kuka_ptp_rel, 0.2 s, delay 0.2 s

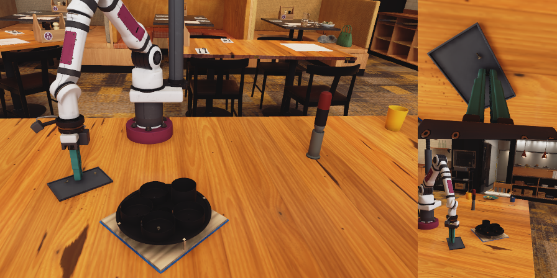R joints 32 39 118 -7 27 -130, 298 -188 19, 1 0 -100, -100 -1 -1, 6. Camera 1101 59 519, -89 13 -44, 13 99 4

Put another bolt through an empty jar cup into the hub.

PTP_REL {A1 -0.01, A2 0.08, A3 -0.10, A4 -0.05, A5 0.08, A6 0.13}
GRIP(21.0)
